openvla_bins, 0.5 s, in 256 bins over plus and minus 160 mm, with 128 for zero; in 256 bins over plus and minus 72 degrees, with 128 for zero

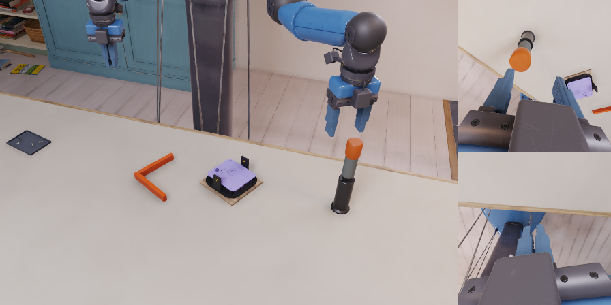R -348 -269 1266, 0 78 63, -100 -4 4, 8. L 260 -58 959, -1 78 63, -97 15 -19, 61. Base. Camera 807, 0 -78 -62

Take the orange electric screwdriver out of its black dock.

128 128 128 128 128 128 24 147 134 124 128 120 121 166 128 128 128
